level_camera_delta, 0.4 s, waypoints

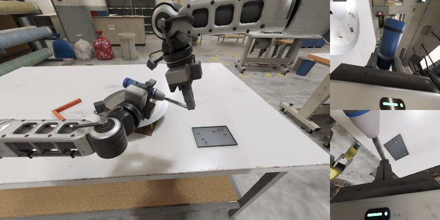R 74 219 304, 31 94 -10, 31 0 95, 1. L -45 200 364, 30 1 95, 24 -97 -6, 34. Base. Head -4 38. Camera 395, 0 62 79, 100 0 0

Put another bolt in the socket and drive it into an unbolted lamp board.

R505500498500500501499 L503500498500501500466
